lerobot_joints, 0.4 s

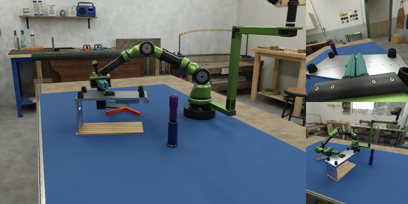R joints 27 60 5 65 21 137 2, 505 -6 199, 0 100 2, 100 0 0, 6. Camera 768 1223 473, -36 -89 -27, -93 38 1
{"j1.pos": 26.7, "j2.pos": 59.6, "j3.pos": 5.1, "j4.pos": 65.3, "j5.pos": 20.9, "j6.pos": 137.4, "j7.pos": 1.6, "grip.pos": 7}

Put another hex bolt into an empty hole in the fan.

{"j1.pos": 26.3, "j2.pos": 60.5, "j3.pos": 4.8, "j4.pos": 64.5, "j5.pos": 20.3, "j6.pos": 137.3, "j7.pos": 2.1, "grip.pos": 15}
